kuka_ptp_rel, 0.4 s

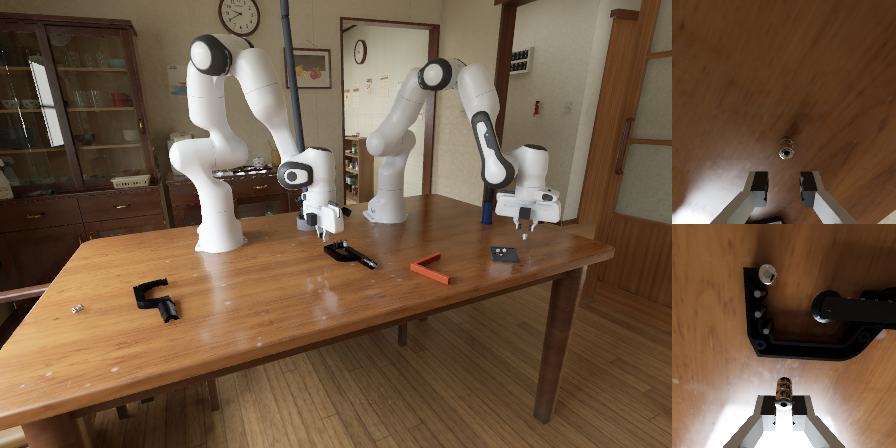R joints 10 13 34 154 -27 17 -30, 318 -56 832, 0 -1 -100, 99 16 0, 13. L joints -21 27 -10 130 2 23 -91, 512 640 811, -3 6 -100, 87 50 0, 26. Camera 1354 -440 1218, -88 37 -30, 39 92 -3

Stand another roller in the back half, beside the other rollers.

R: PTP_REL {A1 8.93, A2 3.59, A3 -0.94, A4 -5.81, A5 -1.52, A6 3.16, A7 11.89}
R: GRIP(0.0)
